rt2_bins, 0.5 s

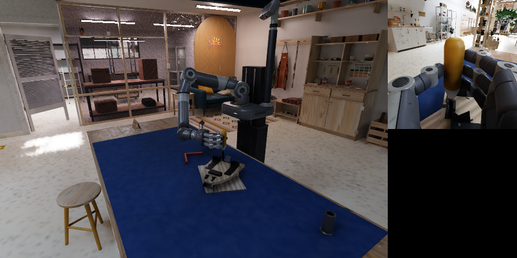R 395 244 204, -49 87 2, 87 49 0, 28, tips 0 -25 174, 30 26 178, 0 26 178, -30 26 177. Base. Camera 1134 1188 690, -47 -82 -33, -86 50 -2

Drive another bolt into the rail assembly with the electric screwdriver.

0 128 128 127 128 128 128 233 128 128 128 128 128 128 128 127 127 128 128 128 128 128 128
